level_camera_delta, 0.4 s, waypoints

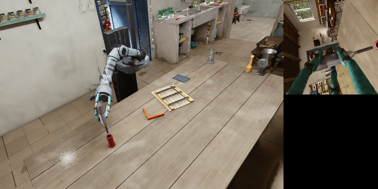R -297 627 703, 3 21 -98, -51 84 17, 52. Base. Camera 1657, -6 58 81, 99 10 0

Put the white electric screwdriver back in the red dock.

R500564502500500499461
